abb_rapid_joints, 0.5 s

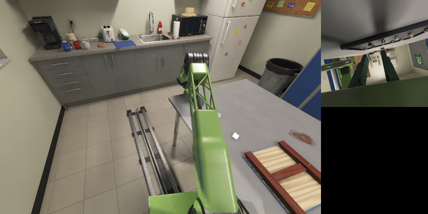R joints 6 66 71 -31 100 -23, 862 -212 30, -79 -42 -45, 47 -88 1, 33. Torso joints 580. Base. Head -5 42. Camera 23 187 748, 74 -7 -67, -9 -100 0
MoveAbsJ [6.4,65.7,71.0,-30.9,99.9,-22.6], vmax, fine, tool0;
g_MoveTo 33.0;
Set_torso [580.1];
Set_base [0.0,0.0,0.0];
Set_head [-5.1,42.0];

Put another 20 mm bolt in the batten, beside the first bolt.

MoveAbsJ [6.3,65.8,71.0,-31.1,99.9,-23.4], vmax, fine, tool0;
g_MoveTo 30.0;
Set_head [-4.9,42.1];
